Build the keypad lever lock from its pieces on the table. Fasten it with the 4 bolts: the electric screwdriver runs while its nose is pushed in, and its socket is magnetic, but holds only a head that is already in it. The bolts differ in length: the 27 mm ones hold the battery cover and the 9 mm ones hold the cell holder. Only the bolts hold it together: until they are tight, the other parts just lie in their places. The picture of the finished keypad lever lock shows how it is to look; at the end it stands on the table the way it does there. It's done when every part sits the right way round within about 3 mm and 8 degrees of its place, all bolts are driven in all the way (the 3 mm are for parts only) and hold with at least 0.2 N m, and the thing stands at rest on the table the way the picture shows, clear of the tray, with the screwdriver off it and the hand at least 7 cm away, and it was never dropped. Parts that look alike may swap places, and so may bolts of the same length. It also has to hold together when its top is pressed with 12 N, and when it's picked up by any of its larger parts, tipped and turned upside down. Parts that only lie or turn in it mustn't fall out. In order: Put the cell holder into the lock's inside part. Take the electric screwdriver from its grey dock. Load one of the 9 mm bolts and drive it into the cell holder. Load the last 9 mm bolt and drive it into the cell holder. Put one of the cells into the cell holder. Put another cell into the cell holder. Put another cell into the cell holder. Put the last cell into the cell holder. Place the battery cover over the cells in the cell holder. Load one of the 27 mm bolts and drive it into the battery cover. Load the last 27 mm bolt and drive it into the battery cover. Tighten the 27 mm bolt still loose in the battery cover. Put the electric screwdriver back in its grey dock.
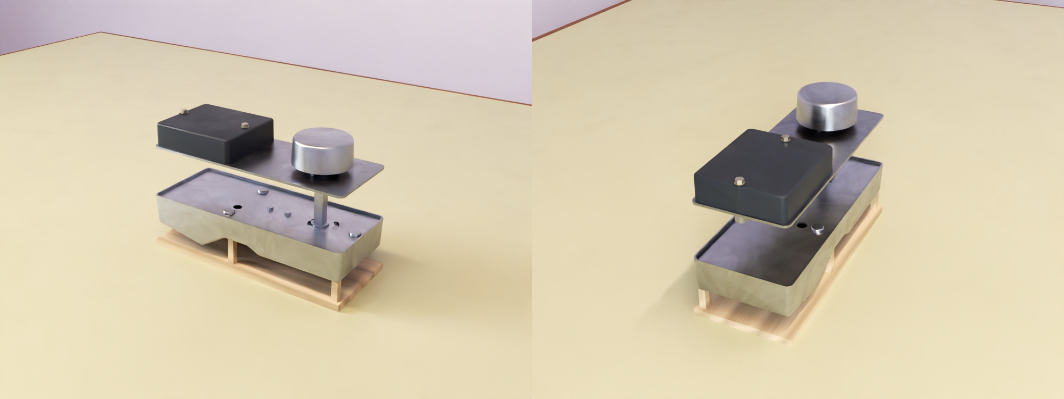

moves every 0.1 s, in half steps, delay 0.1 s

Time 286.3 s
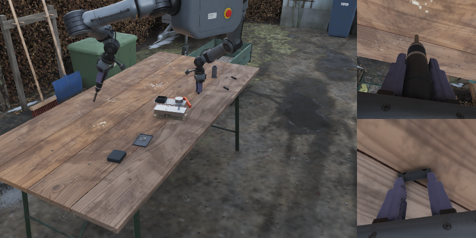C528 R537737790500600500474500597034e579634730 L394670672461591516462500407033e396577596

R490506497
R484504495500502500500
R479504494
R479506494
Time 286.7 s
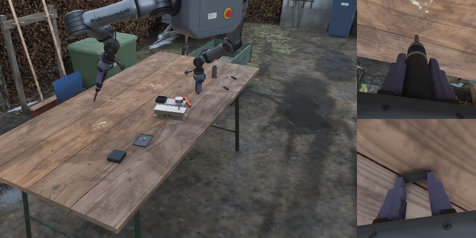C528 R535737790500600500475500597034e578635730 L394670672461591516462500407033e396577596

R479504494
R479504494
R478504496
R480504496
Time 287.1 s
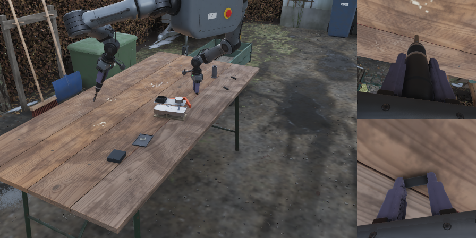C528 R531737789500600500475500597034e576635730 L394670672461591516462500407033e396577596

R488502499
R496498500
R500496500
R500492500
